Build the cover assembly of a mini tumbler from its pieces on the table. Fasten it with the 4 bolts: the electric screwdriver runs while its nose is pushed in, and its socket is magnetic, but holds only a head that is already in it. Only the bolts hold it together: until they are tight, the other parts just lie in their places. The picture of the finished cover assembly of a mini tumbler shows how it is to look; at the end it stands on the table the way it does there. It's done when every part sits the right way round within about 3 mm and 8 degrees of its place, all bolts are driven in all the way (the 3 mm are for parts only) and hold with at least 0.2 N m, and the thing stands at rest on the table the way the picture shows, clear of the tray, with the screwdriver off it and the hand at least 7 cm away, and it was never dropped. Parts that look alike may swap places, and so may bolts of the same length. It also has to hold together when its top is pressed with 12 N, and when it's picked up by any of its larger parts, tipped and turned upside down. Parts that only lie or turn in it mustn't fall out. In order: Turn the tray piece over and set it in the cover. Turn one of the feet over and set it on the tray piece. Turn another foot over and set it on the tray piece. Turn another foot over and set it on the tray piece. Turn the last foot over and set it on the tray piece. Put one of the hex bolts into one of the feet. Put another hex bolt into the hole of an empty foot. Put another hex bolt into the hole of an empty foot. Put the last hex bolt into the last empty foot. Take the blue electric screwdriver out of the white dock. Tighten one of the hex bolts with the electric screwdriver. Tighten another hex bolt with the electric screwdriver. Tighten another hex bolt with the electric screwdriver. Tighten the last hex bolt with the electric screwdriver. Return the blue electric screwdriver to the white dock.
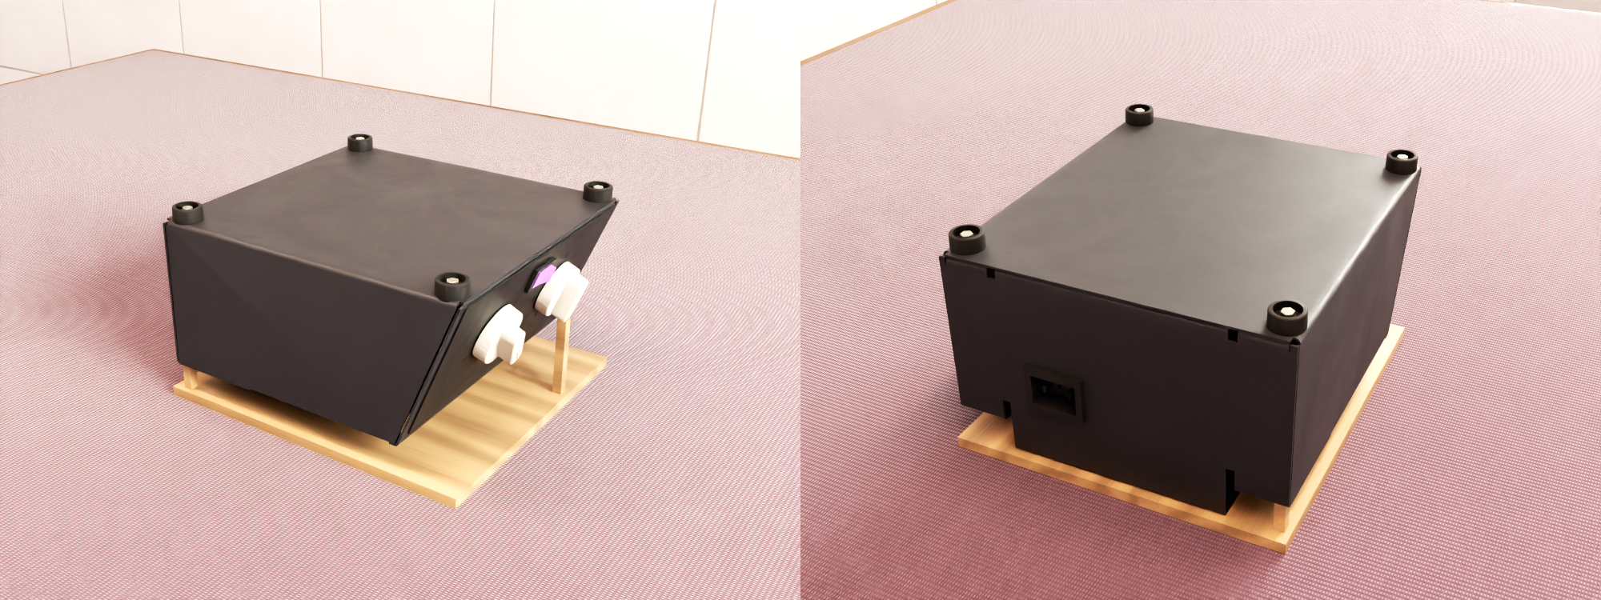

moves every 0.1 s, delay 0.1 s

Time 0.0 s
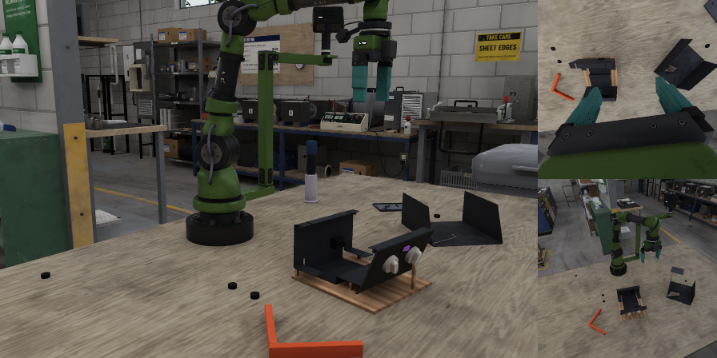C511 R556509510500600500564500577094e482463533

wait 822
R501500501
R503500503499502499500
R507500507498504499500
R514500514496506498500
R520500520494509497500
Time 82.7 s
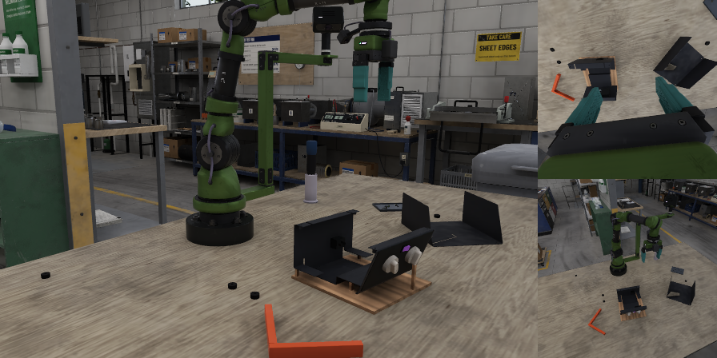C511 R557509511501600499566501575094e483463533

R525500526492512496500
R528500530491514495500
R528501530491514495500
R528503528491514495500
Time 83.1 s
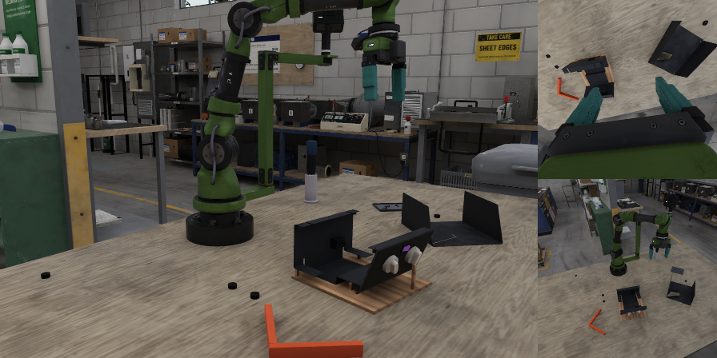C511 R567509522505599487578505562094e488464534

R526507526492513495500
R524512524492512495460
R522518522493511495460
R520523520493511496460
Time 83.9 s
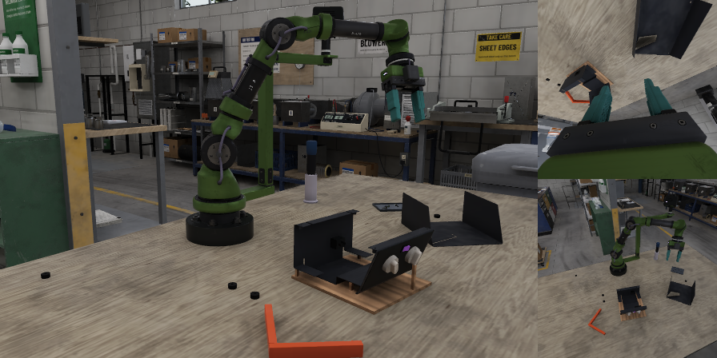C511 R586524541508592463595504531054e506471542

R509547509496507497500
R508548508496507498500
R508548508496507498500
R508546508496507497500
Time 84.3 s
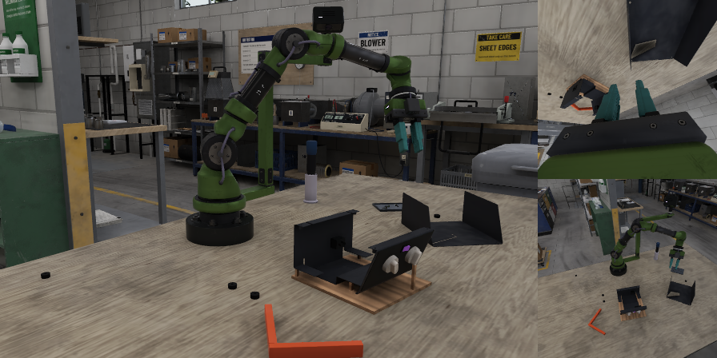C511 R591544545507589455598502520030e514477547

R507541503497505497500
R505535498498503498500
R503525495
R501515495
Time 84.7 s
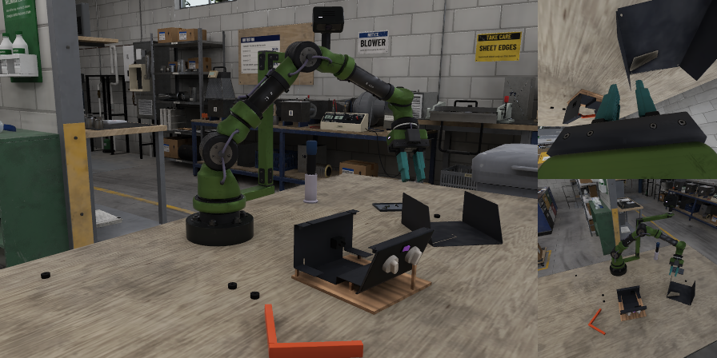C511 R593562546506587450599500512030e522484550

R500506496500500500500
hold
hold
hold
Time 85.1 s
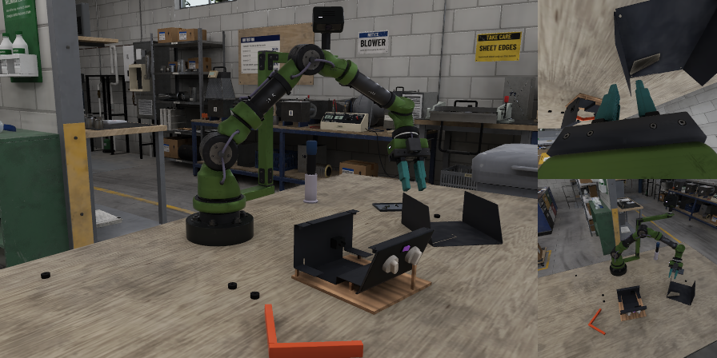C511 R594566545506586450599500511030e523485550

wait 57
R500502499
R500505497
R500510494
R501514492
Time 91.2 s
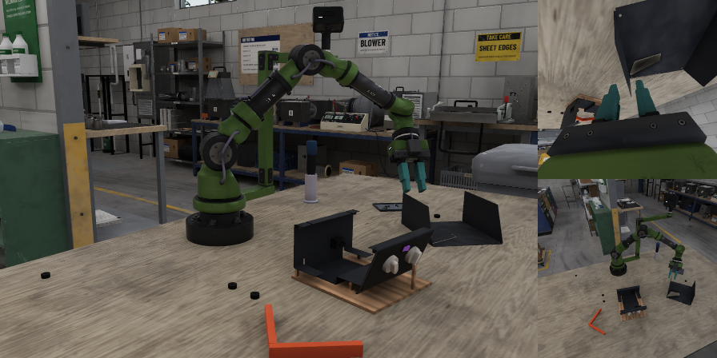C511 R594567544506586450599500511030e523485550

R501518490
R501520488
R501521487
R501522487
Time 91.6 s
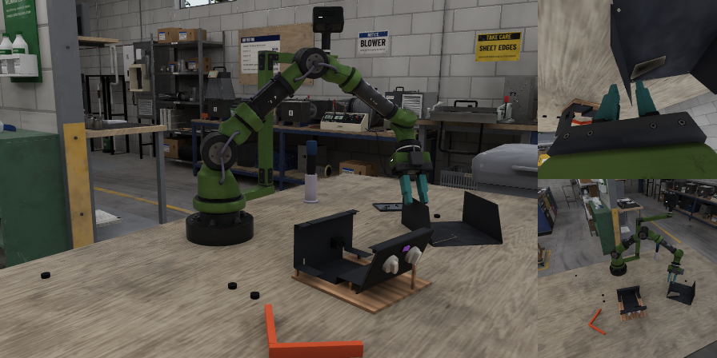C511 R594575539506586450599500511030e526487548

R501521488
R501519490
R501513493500500501500
R501507496
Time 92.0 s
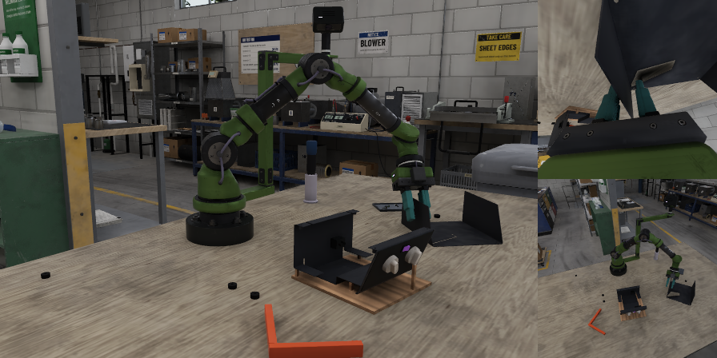C511 R595584534505586450599500511030e529490547

hold
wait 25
R500500500500500500470
hold
hold
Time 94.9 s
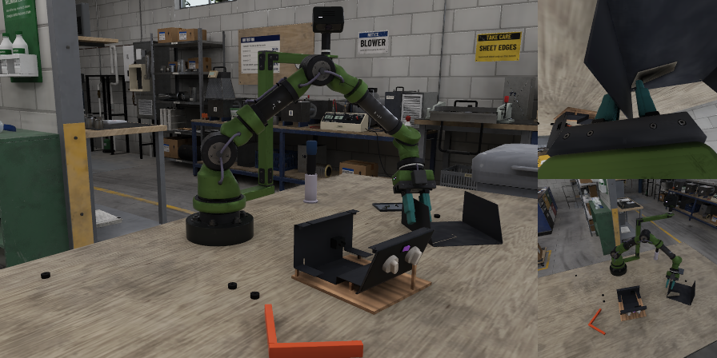C511 R595585534505587450599501511030e530491546

hold
hold
hold
hold
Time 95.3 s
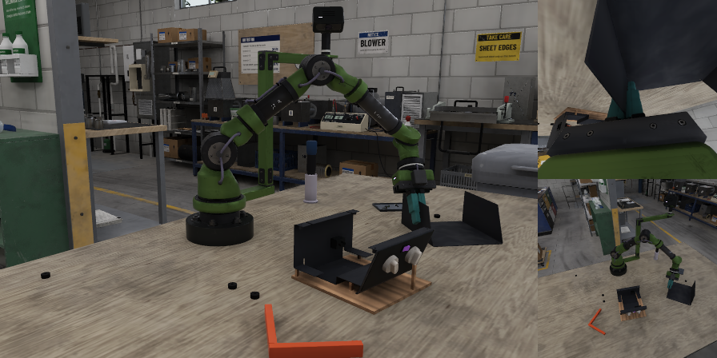C511 R595585534505587450599500511005e530491546

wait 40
R500498500
R500490500
R499480498500499501500
R498467494499498503500
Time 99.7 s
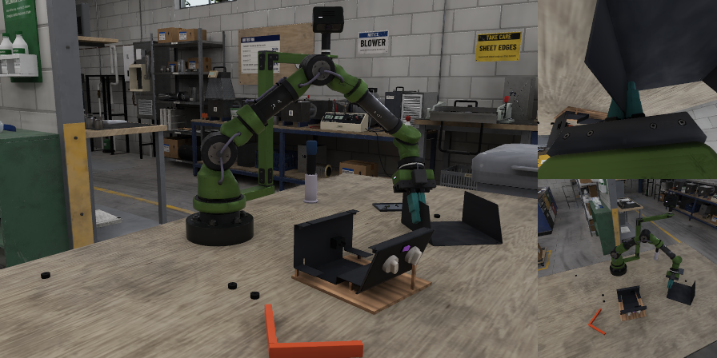C511 R594584534504587450599502511005e530491546

R495460489498496506500
R492458484498494510500
R490459480497493513500
R490460479497493514500
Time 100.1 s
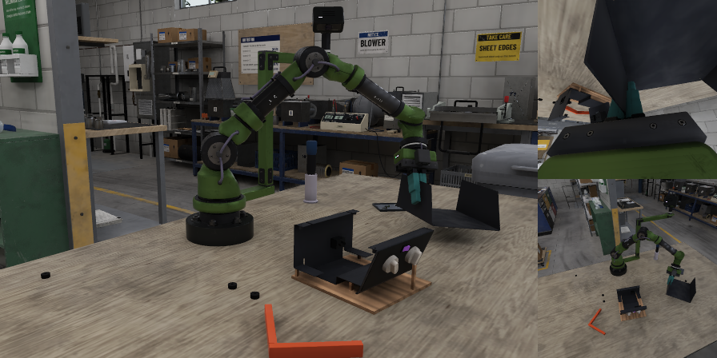C511 R592569529497585448597515518005e525486545

R490462478496492514500
R491465478495492514500
R492467478495492514500
R494470479495492515500
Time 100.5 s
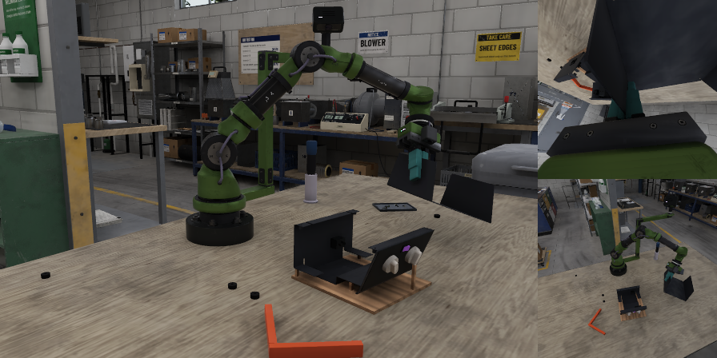C511 R587553520483580442588538527005e523484544

R496472479494492514500
R497476479493492514500
R498478478493492514500
R500482477493493514500
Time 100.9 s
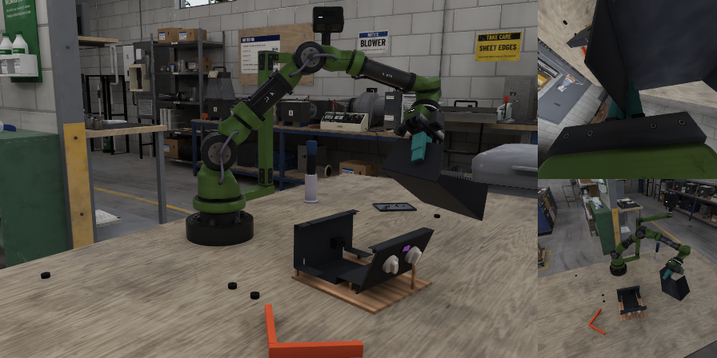C511 R585542511473569433573560533005e524485545

R503485476492492513500
R505488476492492513500
R506491475492492514500
R507494474491492513500
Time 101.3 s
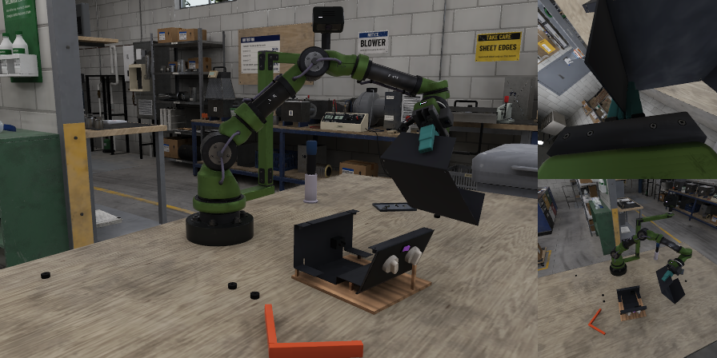C511 R585535500468554422554578532005e527488546

R509497473490492513500
R510500473490492513500
R511503472490492513500
R512505471490492512500e511514492
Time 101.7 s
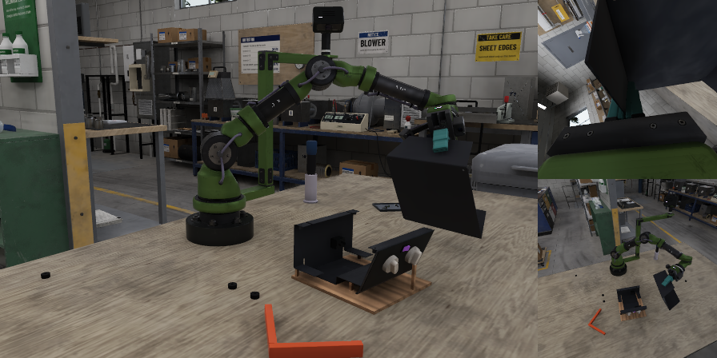C511 R589534489469535412533591525005e532494546

R513507470489492512500
R513510469489492512500
R513512469489492512500
R512513473490493511500
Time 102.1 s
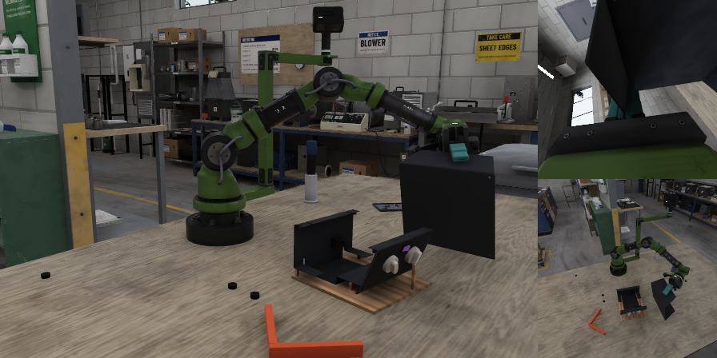C511 R594538475475514404513598511005e537501542

R509513479492494509500
R505512488495496505500
R502511496
hold
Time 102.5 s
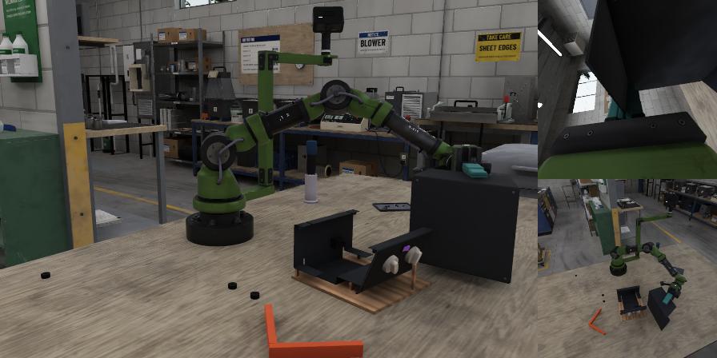C511 R598544466483500401501600500005e541508540

R500501500500501501500
hold
R499499500499500501500
hold
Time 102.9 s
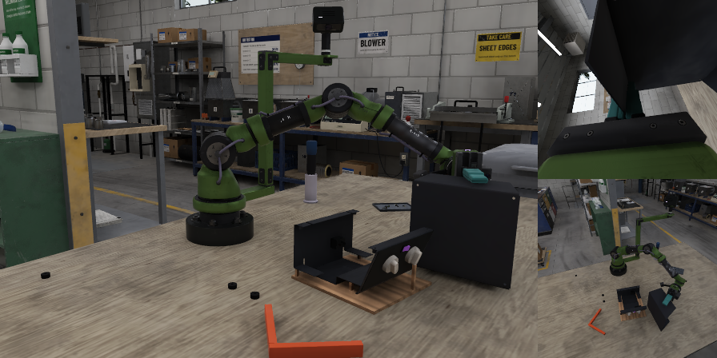C511 R598546466483501402500600501005e541510540

hold
hold
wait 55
R501500500
R501501500
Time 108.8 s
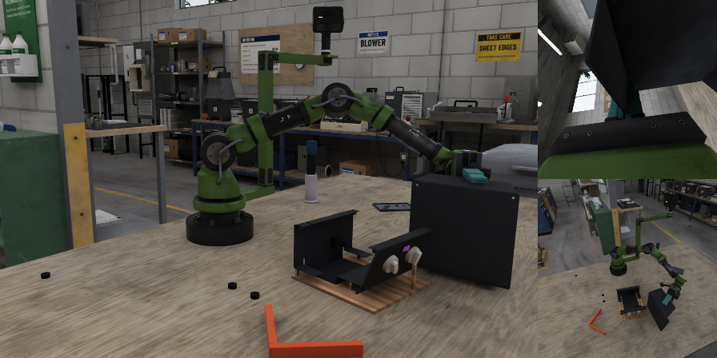C511 R598545466483500401500600500005e541509540

R500502500
R500502500
R500503500
R500504499
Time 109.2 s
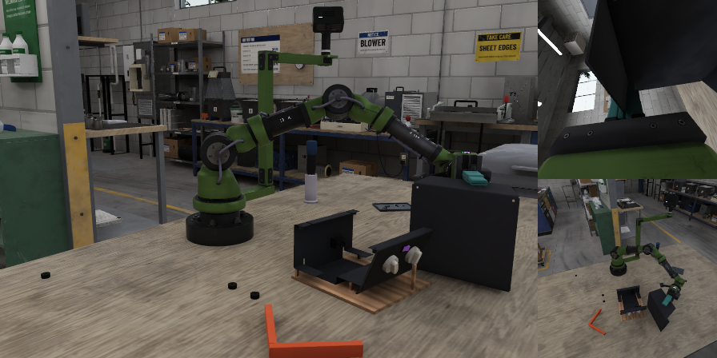C511 R599547466483500401500600500005e542510540

R500504499
R500504500
R500503500
R500503500
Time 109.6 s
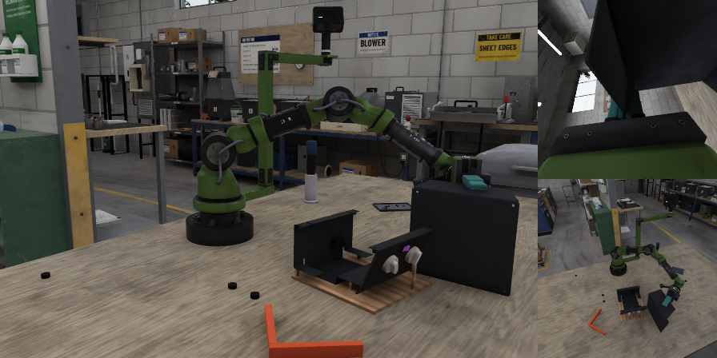C511 R599549466483500401500600500005e542512540

R499503500
R499499500
hold
hold
hold
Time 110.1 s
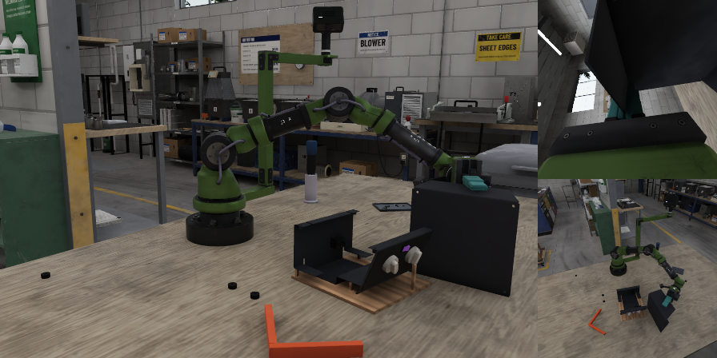C511 R599549466483500401500600500005e542512540

hold
hold
hold
hold
R499500500500500500525
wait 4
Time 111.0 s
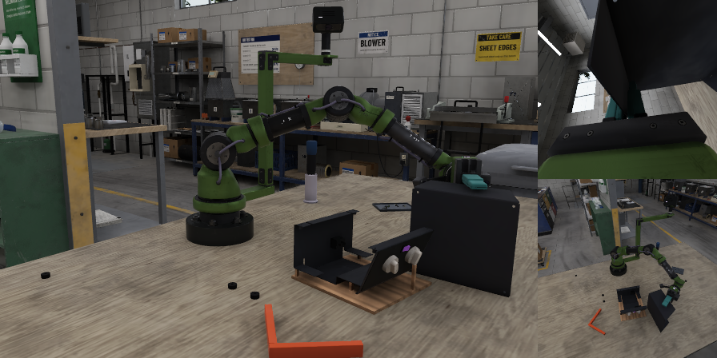C511 R598549466483500401501600500017e542511540

hold
hold
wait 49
R501500503
R502500508
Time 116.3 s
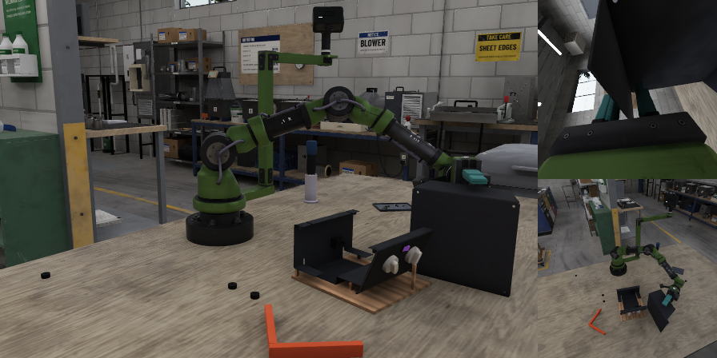C511 R598549466483500401500600500030e542512540

R503500516
R504500523
R506500530
R506499535
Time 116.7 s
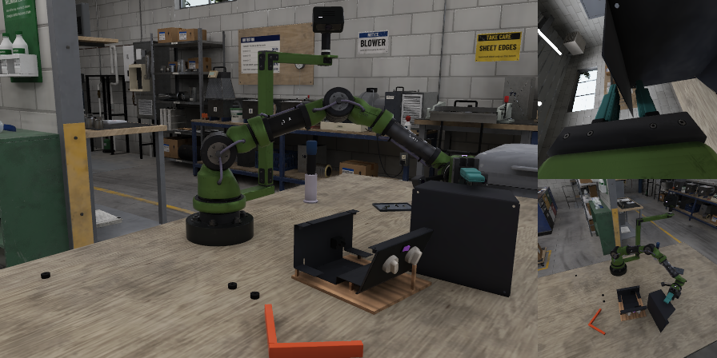C511 R600549472483500401500600500030e542512543

R506498532502500499500
R506497525504501498540
R506495513508502496540
R506493502511502494540
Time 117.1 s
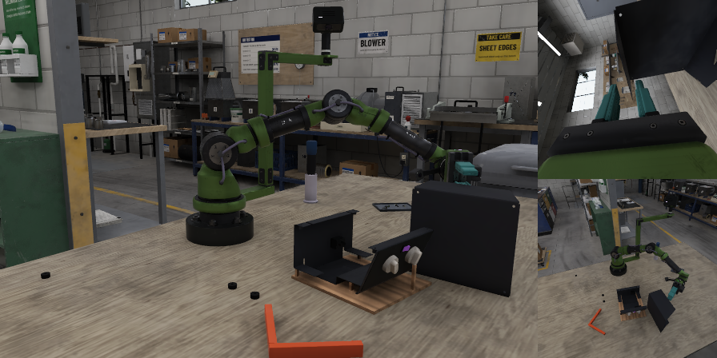C511 R602548485483503402502600503030e542514549

R506491493514503492540
R505490489515503491540
R505489488516503490540
R506490488516503490526
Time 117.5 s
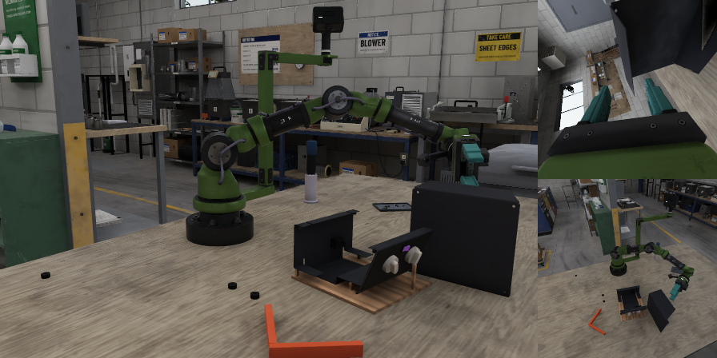C511 R605545484480524405513597522067e541510544

R505490488516503491500
R504491489516503491500
R502491491516503491500
R501493491516503491500
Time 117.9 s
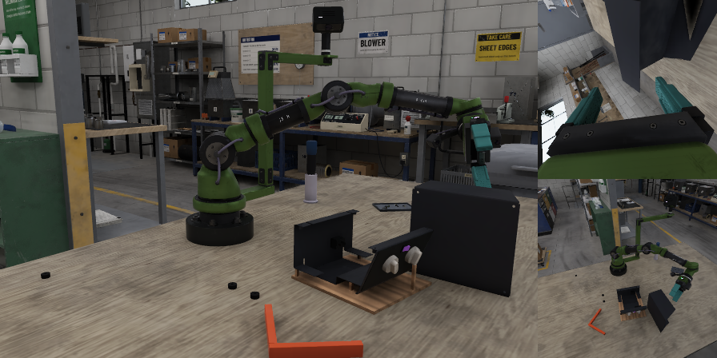C511 R607541479481549415528586543094e541507536

R499493492516503491500
R497494493516503491500
R496495495516503491500
R494496495516503491500
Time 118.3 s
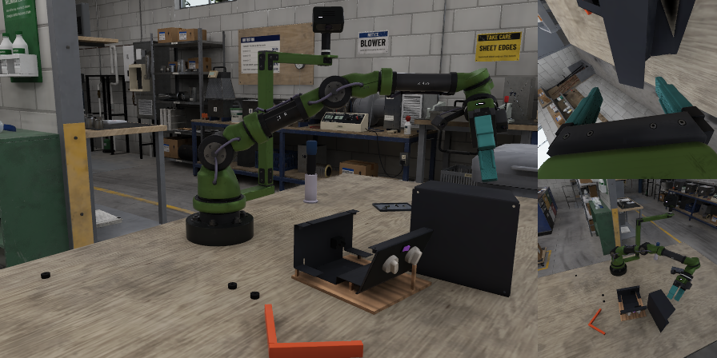C511 R606538476485570430541569560094e538504528

R493496496516503491500
R491497496516503490500
R490498497516503491500
R489498498516503491500
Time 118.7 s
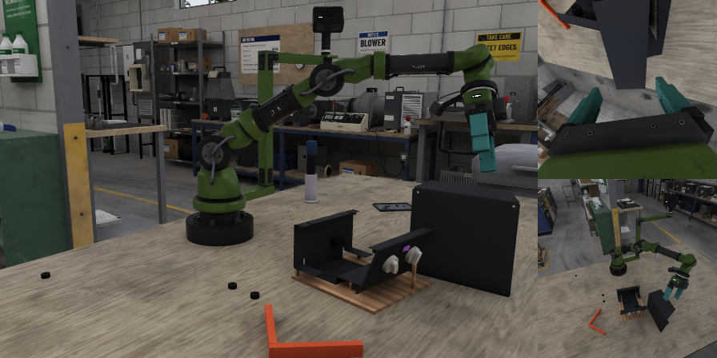C511 R603536474494586450552546572094e532496521

R488499498516503491500
R487499498516504491500e475482479
R488500498515503491500
R490501498514503492500
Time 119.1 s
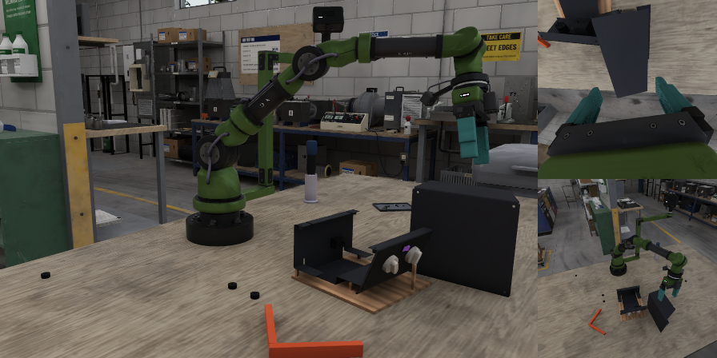C511 R598535473504596472560520577094e522487513

R493506498511502494500
R496512498508501496500
R500517498
R502521497
